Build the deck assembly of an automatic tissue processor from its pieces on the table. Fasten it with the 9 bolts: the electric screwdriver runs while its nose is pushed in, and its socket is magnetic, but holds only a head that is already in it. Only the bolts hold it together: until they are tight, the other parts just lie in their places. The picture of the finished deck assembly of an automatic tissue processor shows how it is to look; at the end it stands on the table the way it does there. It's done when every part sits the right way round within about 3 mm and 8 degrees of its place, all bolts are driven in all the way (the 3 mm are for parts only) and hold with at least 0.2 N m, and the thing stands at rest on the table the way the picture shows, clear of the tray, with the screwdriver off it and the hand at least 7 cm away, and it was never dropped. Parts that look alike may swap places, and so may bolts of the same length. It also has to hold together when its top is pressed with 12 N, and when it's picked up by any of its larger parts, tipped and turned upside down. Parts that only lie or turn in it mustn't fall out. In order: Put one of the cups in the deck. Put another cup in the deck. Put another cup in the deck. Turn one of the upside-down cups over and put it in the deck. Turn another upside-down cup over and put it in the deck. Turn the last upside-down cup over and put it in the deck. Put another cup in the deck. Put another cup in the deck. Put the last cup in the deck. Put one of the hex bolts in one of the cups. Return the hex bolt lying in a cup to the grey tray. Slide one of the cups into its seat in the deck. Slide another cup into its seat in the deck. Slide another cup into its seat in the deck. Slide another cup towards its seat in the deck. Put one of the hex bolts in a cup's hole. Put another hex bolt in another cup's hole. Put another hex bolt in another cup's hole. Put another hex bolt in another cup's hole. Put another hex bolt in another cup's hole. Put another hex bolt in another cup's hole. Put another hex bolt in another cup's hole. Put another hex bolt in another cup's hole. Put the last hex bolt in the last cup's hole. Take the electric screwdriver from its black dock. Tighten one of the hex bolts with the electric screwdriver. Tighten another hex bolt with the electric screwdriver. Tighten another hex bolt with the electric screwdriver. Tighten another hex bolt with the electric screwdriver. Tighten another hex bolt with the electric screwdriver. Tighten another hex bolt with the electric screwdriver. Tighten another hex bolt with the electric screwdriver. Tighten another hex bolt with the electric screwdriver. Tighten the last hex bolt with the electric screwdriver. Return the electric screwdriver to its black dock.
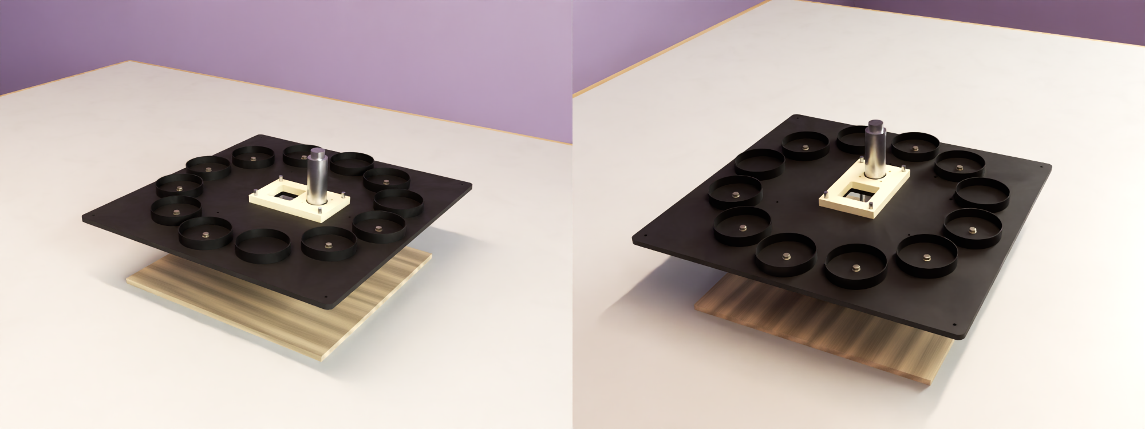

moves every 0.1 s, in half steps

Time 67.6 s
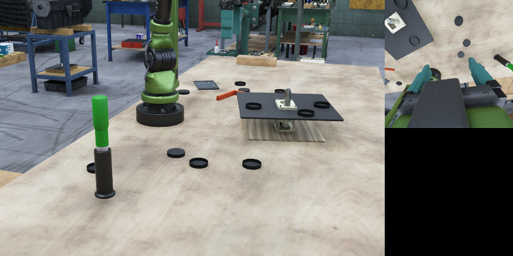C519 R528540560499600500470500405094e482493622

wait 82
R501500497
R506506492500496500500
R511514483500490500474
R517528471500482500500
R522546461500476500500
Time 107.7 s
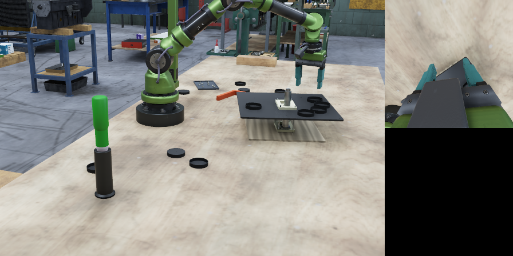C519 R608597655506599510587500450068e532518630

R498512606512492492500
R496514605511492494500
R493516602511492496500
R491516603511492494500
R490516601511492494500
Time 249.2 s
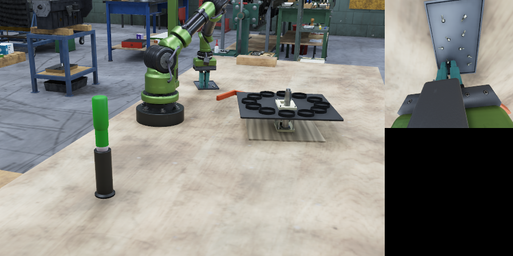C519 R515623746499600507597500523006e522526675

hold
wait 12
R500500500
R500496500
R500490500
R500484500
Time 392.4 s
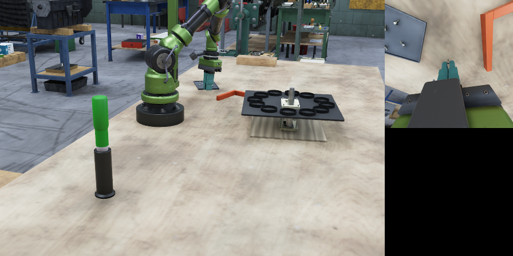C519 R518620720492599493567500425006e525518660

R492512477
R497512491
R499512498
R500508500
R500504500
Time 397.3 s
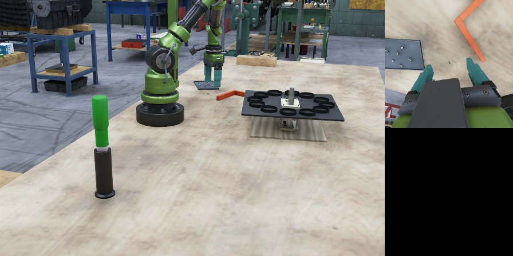C519 R524613721500600500538500408083e521512656

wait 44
R500498500
R498496501
R498490501
R500484500
R499484498500496500500
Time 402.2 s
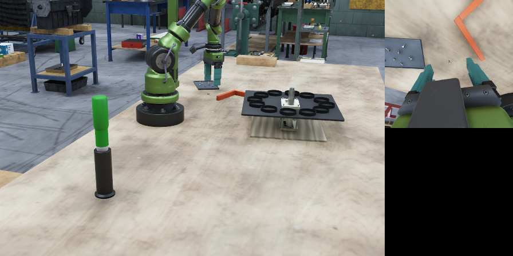C519 R523611721500600500538500408083e520511655

R494488496501492497500
R487500492502484495500
R480520490502476495500
R475538488502474495500
R477550489504478494500
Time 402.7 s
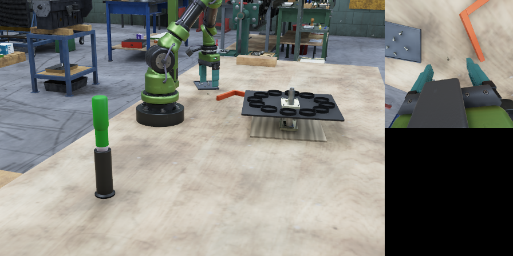C519 R519614719504600502553500415083e518510655

R485546493502484495460
R492530496501492497460
R496516499500498500460
hold
hold
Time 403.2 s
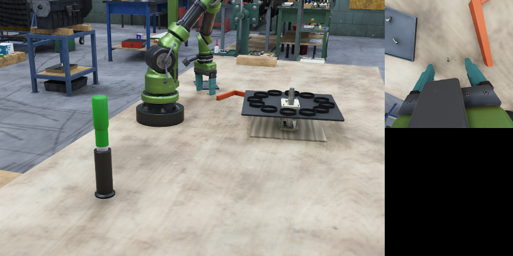C519 R517621718505600504560500420070e519512658

R502500499500500500460
R502500499500500500469
hold
hold
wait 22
R500500500500500500491
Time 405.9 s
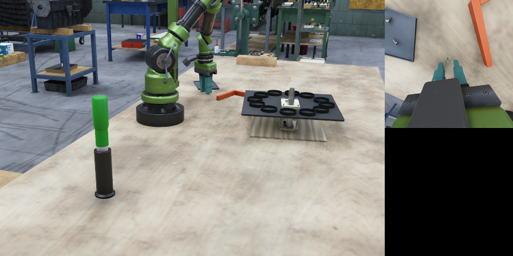C519 R517621717505600504560500420024e519512658

R498502501500502500500e506504498
R498506501500504500500
R498508501500504500500
R498510501
R500508500
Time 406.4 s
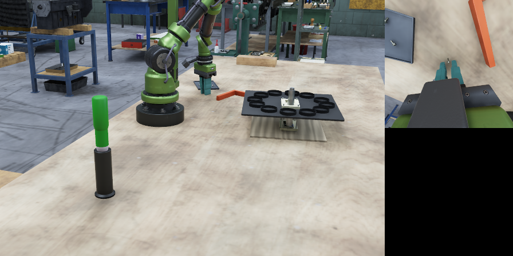C519 R517623718506600504558500418015e520513658

R500506500
R500504500
hold
R500502500
R500502500500500500485
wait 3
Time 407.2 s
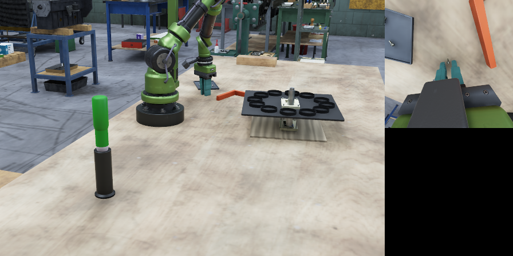C519 R517624718506600504558500418015e520513659

hold
hold
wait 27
R500500500
R500496500
R500492500
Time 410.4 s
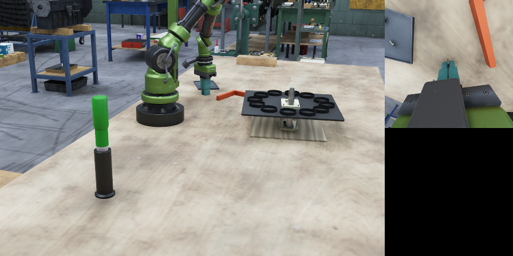C519 R517624718506600504558500418006e520513659

R501486502
R504480499500504500500
R510474492499510503500
R526470483496522508500
R542468473493536511500
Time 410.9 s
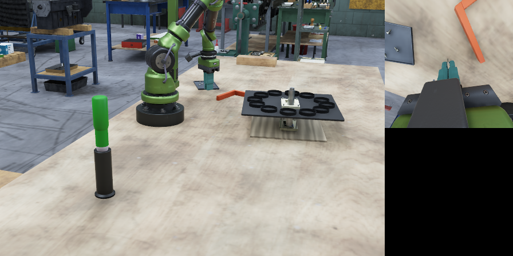C519 R520617716503600502550500413006e519511654

R557466462493550515500
R570464453494560519500
R577464446497564522500e518502443
R576466444500566523500
R573468443501568523500
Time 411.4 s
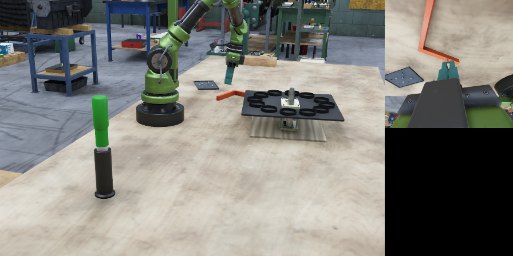C519 R540607701483598503489501401006e523510640

R575470442503566522500
R575472441505566521500
R571474435509566520500
R570476432513566519500e501506434
R571478429515566518500
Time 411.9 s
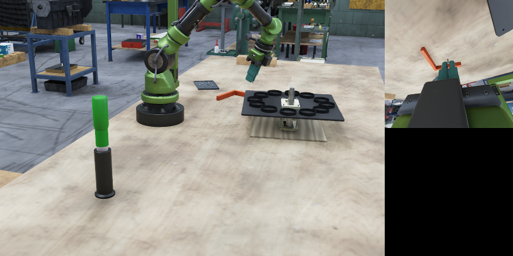C519 R560599684472592527431501427006e524511624

R569482430516566516500
R567484430517564513500
R564486434518564509500
R562488434519564506500
R561490432520562504500
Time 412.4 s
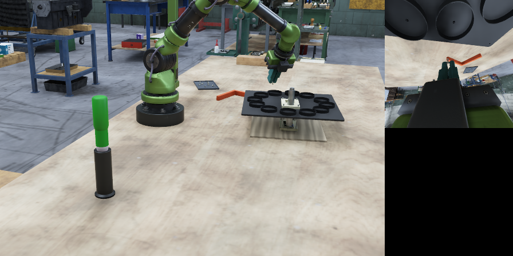C519 R578595665489582556402500481006e520512609

R559492431522562503500e477506446
R556492430521562499500
R556494428520560497500
R551496434518554496500
R544496443515548495500
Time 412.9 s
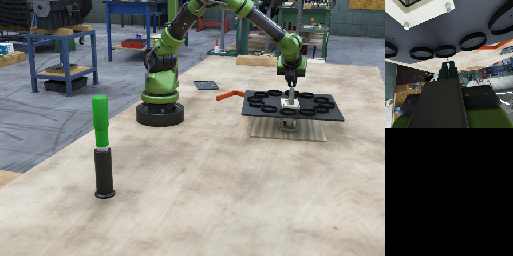C519 R593593646526570566407500536006e513513597

R532500457511538494500
R521504469507524496500
R511508483503512497500
R502508495
R500506500500502500500
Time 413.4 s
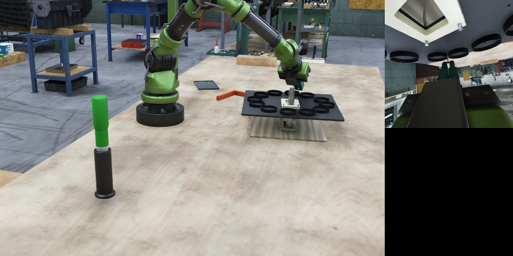C519 R597595640538566564414501551006e510514593

R500504500
R500504500
hold
hold
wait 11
R500502500500498500500
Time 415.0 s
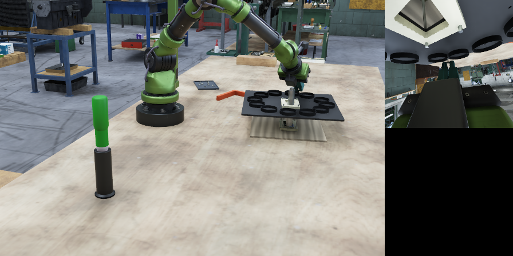C519 R597595640538566564414501551006e511514593

R501506502
R501508504
R503508503
R504506505
R504502507
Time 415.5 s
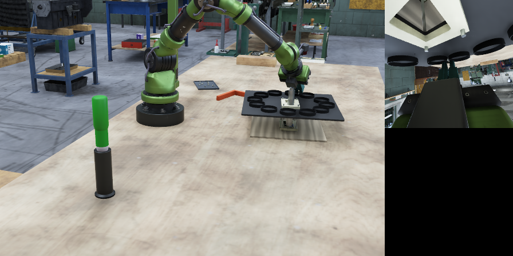C519 R598597641538566565413500550006e512516592

R504500507
R504500507
R504500505
R501500504
R501500504
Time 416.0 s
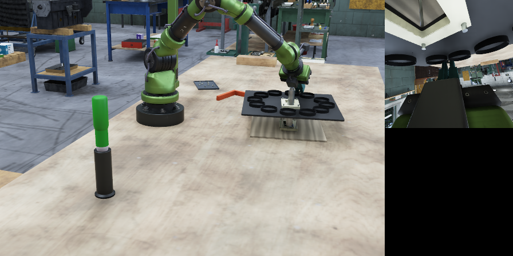C519 R599597643538566565414501550006e513516593

R499500504
hold
R501502502
hold
R500500500
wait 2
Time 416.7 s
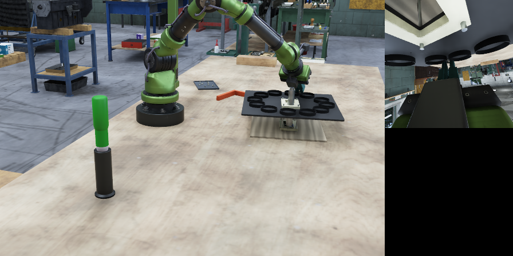C519 R599597643538566565414501550006e513516593

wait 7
R500500500500500500514
R500500500500500500509
hold
hold
hold
hold
hold
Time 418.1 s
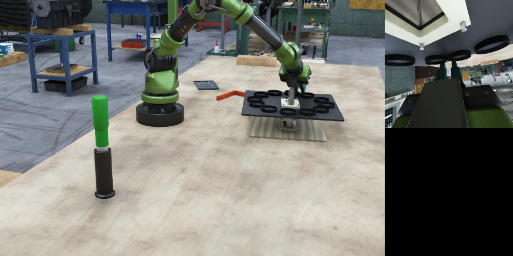C519 R599597643538566565414501550015e513516593

R500496500
R500494500500498500500
R500492500498496501500
R500490500495490504500
R500490500491480505500e515502514
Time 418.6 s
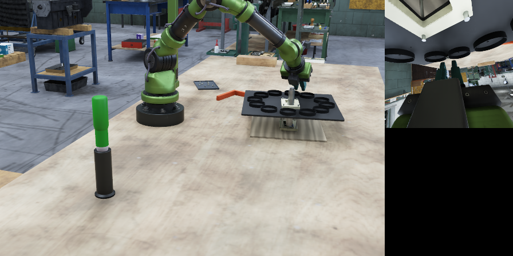C519 R599595643533569565411500545015e514515595

R501492497485468505506
R499496498477456508500
R499500498473448507500
R497504499470446504500
R497504497467444503500
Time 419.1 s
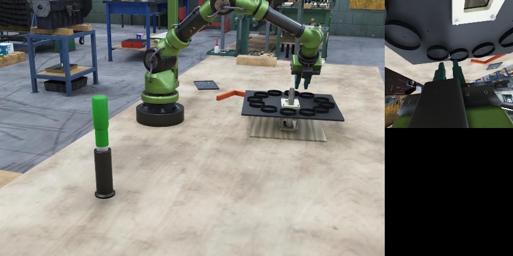C519 R599595643501584554400501501021e524519602

R497502497468442498500
R499502498468440494500
R499506498467440490500
R497506499468438486500
R497506497471436483500e501490527
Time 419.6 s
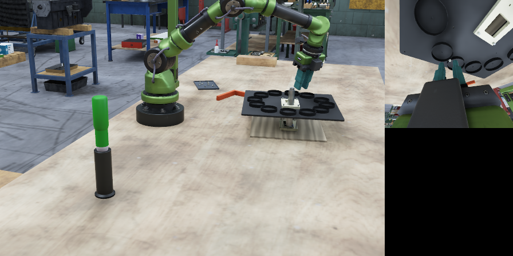C519 R598596642487596524413501450021e531521614

R497504497472438480500
R499504498476444479500
R499504498483454481500
R500506500489468487500
R500504500495482491500
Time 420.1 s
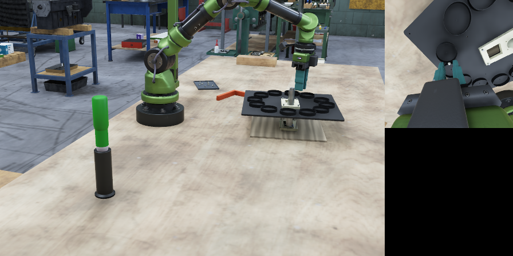C519 R598597641498600501446500416021e528516618

R500502500499492496500
R500500500
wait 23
R500500500500500500494
R500504500
R498508501500500500492
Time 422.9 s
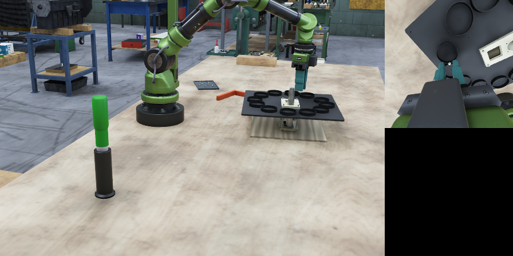C519 R598598641500600500449500414015e528516618

R498510501
R500510500
hold
R500504500
hold
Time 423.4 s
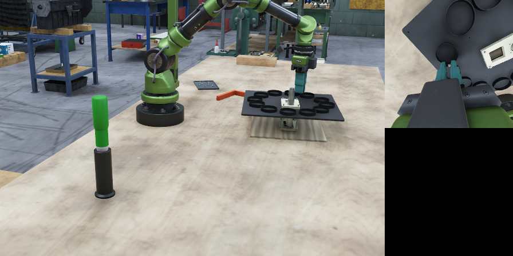C519 R598600641500600500449500414013e528516618

R497502499
R497502499500500500487
R500500500
hold
hold
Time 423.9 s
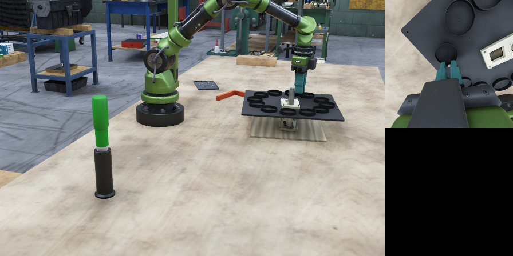C519 R597600641500600500449500414011e528516618

hold
hold
hold
hold
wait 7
R500496500
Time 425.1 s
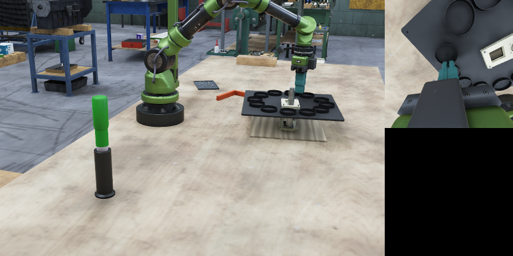C519 R597600641500600500449500414004e528516618

R500492500
R502486499500498500500
R500486500500488500500
R499486503500472500500
R496490501500454500500
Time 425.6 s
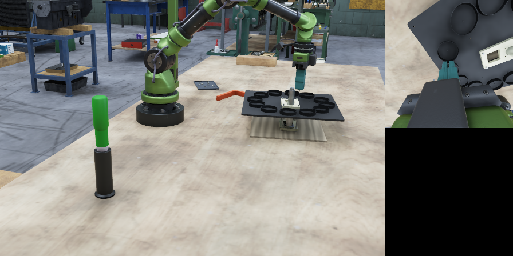C519 R597596642500600500463500407004e527515618

R496494501499434498500e499502485
R495496504500420500500
R495498504500412500500
R495500504500408500500
R493500504500406500500
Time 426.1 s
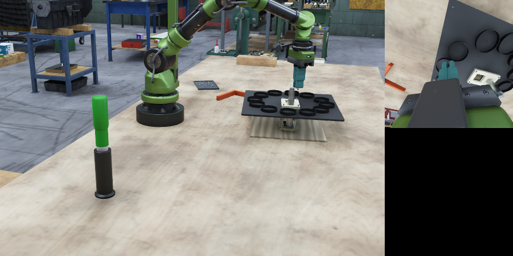C519 R596596642500600500541500409004e527516614

R492500503500406500500e500506481
R494500502500406500500
R494500502500408500500
R493498504500408500500
R495498504499406498500
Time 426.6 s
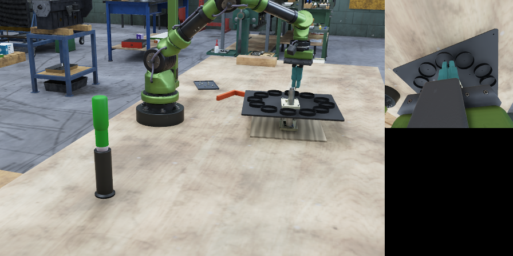C519 R594595643500600500597500475004e527517611

R495500504499406498500e500508483
R492500503500406500500
R492500503500406500500
R495502504500412500500
R497504503500422500500
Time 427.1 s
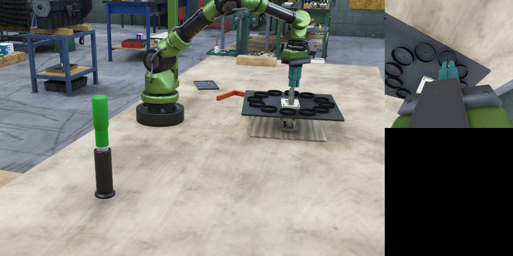C519 R593596644500600500582500557004e527519607

R496506501500438500500
R496508501500458500500
R499510503500476500500
R501510502
R500508500500498500500
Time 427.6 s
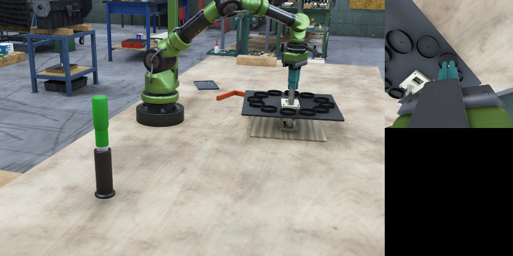C519 R592598644500600500563500578004e527520606

R498506501
hold
hold
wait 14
R500502500e502506493
R500506500
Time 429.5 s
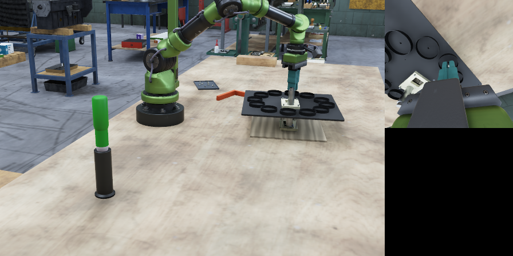C519 R592599644500600500563500578004e528521605

R499508498
R500506500
R502504499
R500504500
hold
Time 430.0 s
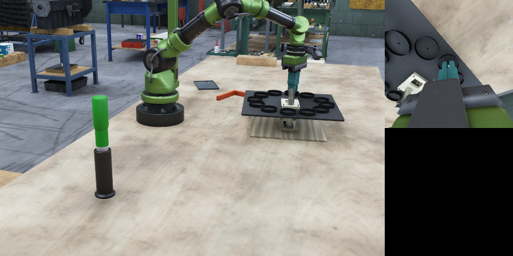C519 R592600644500600500563500578004e528522605

hold
R498502501
R497502499
R501502497
hold
R504500501
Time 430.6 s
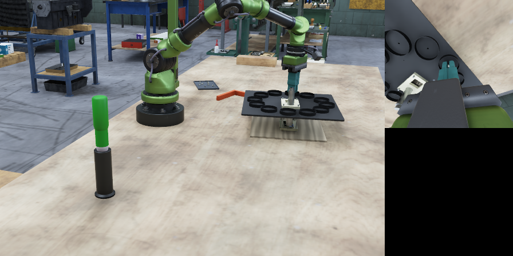C519 R592600644500600500563500578004e528522605

R501500504
hold
R496500501
hold
R499502498
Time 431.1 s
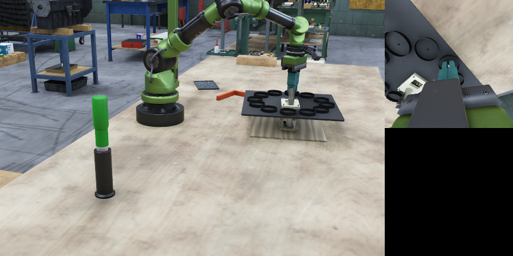C519 R592600644500600500563500578004e528522605

R501504497
hold
R500502500
R501502502
hold
R498502501
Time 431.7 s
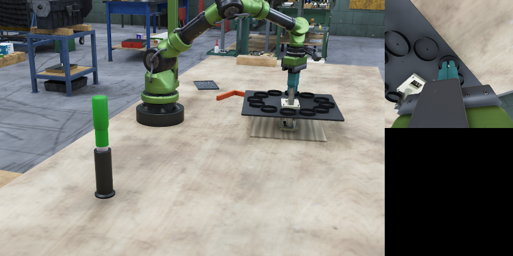C519 R592601644500600500563500578004e528522605

R497502499
hold
R499502498
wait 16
R500500500
hold
R501500497
hold
